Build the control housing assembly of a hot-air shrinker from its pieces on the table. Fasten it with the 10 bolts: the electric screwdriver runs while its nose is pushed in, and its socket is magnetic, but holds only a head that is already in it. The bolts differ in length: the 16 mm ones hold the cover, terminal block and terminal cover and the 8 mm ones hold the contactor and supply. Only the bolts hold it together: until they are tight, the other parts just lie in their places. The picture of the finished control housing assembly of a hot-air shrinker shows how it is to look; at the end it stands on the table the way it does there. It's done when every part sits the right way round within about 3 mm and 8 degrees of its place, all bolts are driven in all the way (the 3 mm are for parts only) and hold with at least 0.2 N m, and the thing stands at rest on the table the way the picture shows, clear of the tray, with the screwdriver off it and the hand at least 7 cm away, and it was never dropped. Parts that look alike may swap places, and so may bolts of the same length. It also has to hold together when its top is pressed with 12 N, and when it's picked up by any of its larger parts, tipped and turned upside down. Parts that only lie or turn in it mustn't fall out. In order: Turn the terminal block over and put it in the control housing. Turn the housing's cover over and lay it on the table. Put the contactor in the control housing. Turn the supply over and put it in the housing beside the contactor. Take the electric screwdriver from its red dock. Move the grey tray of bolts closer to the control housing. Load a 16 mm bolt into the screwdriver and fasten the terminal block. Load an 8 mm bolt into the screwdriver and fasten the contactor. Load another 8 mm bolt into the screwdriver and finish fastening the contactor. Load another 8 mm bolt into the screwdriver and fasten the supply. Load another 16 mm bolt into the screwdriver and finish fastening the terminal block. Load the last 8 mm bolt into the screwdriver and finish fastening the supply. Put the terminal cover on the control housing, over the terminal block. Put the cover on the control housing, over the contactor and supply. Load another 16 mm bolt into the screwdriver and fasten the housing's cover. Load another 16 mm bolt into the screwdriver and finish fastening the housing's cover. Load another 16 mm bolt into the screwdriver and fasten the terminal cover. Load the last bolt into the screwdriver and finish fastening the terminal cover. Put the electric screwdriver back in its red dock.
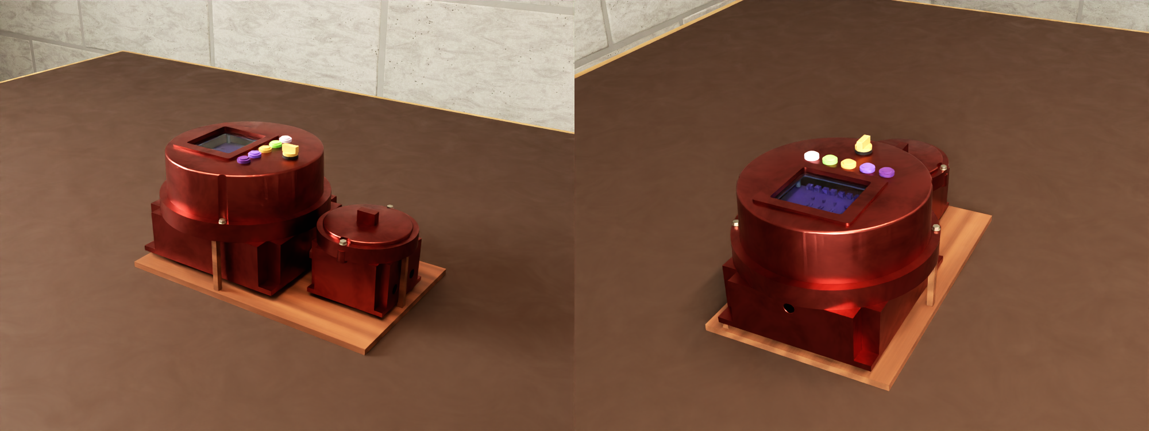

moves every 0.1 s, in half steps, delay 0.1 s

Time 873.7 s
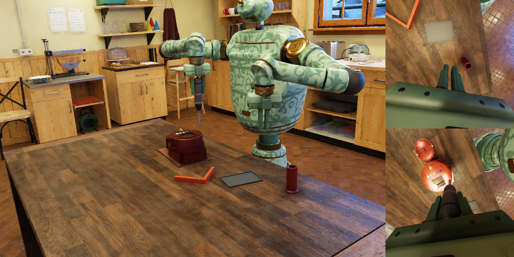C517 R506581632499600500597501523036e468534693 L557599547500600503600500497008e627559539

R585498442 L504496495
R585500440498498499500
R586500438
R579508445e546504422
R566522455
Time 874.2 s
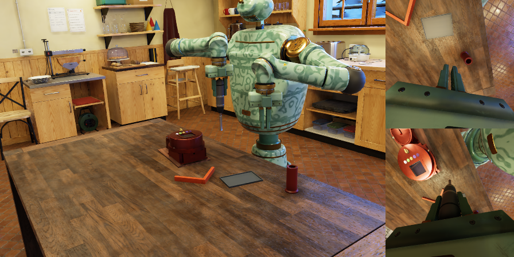C517 R528582616499600500597501524036e480533670 L557598546500600501600500495008e628559539

R544532473
R520530490
R506520499
hold
R499500502
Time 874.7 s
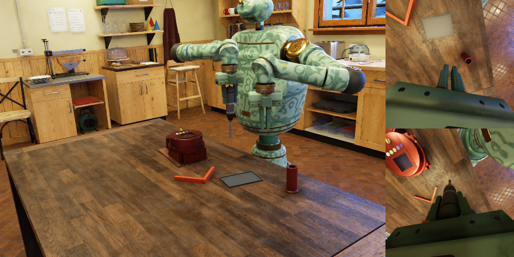C517 R534589613500600500597500524036e483537664 L557598546500600501600500495008e628559539

hold
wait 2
B500501500
B500505500
B500511500
B500518500
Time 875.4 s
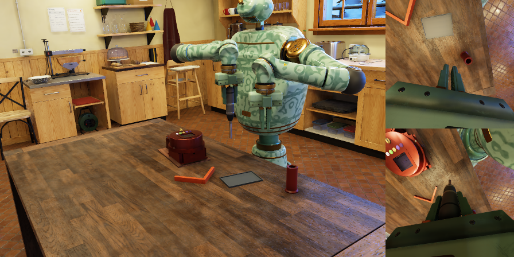C517 R535589612500600499597500524036e484538663 L558598545500600501600500495008e629559537

B501525500
B501531500
B501536501
B501541501
R503496500 B501545500
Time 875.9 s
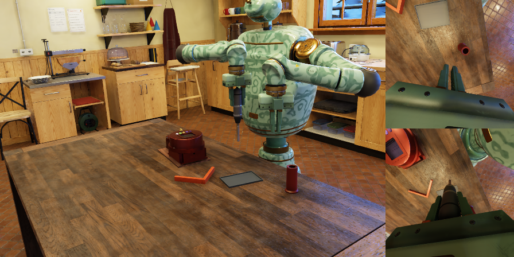C517 R543589598500600500597500524036e493538648 L566598531500600501600500495008e638559522

B501548500
B501551501
B501552501
B501553501
B501552501
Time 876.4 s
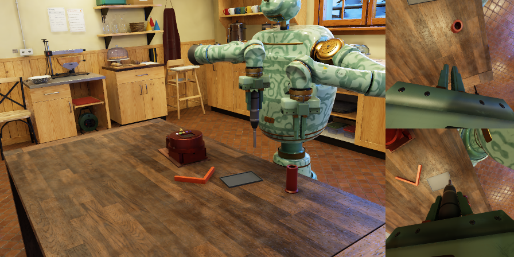C517 R556589578500600500597500524036e505538629 L579598511500600501600500495008e650559504

B501551500
B501549500
B501544501
B501540501
B501536500
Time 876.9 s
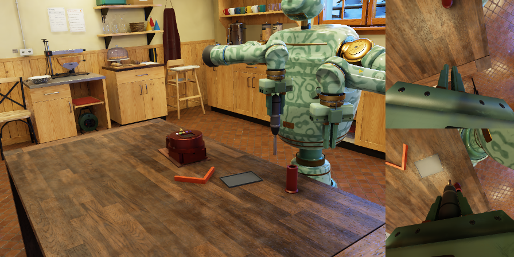C517 R572589553500600500597500524036e521538603 L595599486500600501600500495008e666559478

B501531500
B500524500
B500517500
B500511500
hold
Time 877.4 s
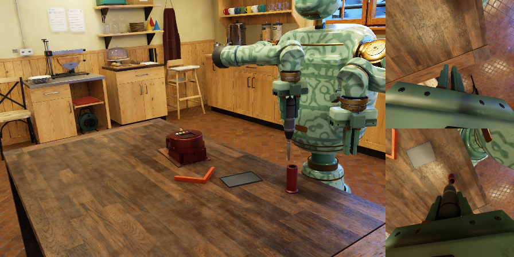C517 R579589542500600500597500524036e527538593 L602598475500600501600500495008e673559468

hold
hold
hold
hold
hold
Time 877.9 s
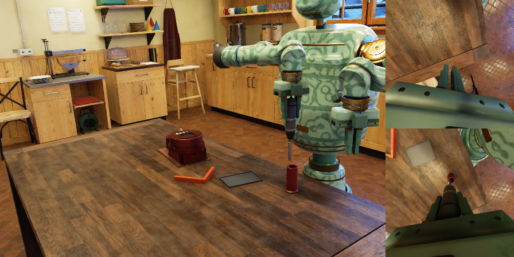C517 R579589541500600500597500524036e528538593 L603598475500600501600500495008e673559468

hold
hold
hold
hold
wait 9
R503502500
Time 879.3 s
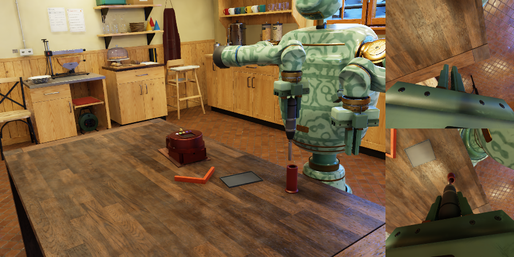C517 R579589541500600500597500524036e528538593 L603598475500600501600500495008e673559468

R507508498
R511514496500502500500
R511516496
R508516496500502500500
R504520498
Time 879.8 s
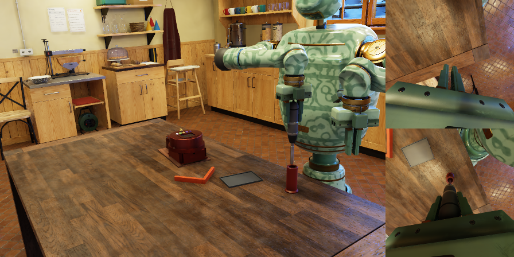C517 R581594540500600500597500523036e529540591 L603598475500600501600500495008e673559468

R503524500
R502528501
R502538501
R502548501e500548503
R500552500
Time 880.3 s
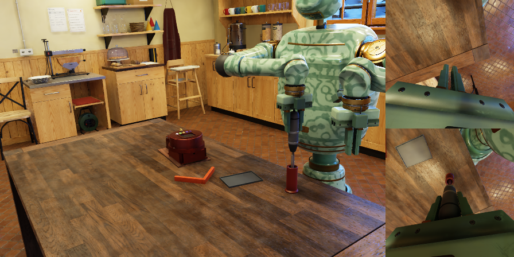C517 R581602540500600500597500523036e529545591 L603598475500600501600500495008e673559468

R499550502
R500538503
R502526501
R500518500
R502518501
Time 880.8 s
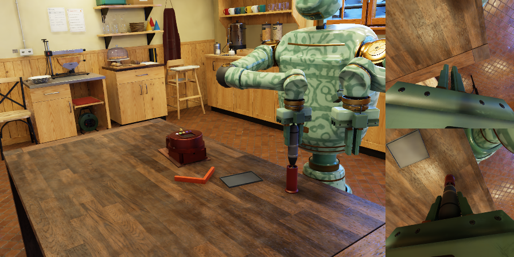C517 R581614540500600500597500523036e530557591 L603598475500600501600500495008e673559468

R499512502
R500508500
R500504500
R502504501
R502502501
